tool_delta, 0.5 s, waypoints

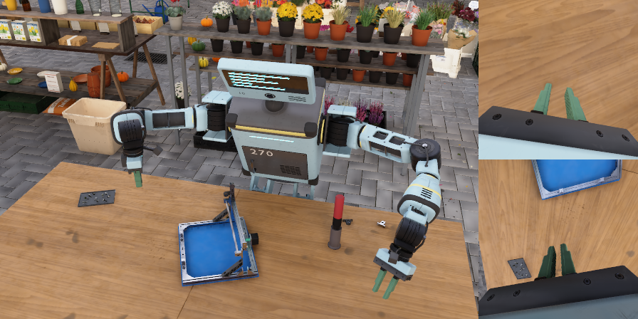R -368 929 1356, 0 100 2, 16 2 -99, 11. L 419 1114 1011, -38 87 -33, -65 1 76, 27. Base. Camera 1190, -1 53 85, 100 2 0

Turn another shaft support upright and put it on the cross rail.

R501497499500500500500 L499501497500500500500 B398501500
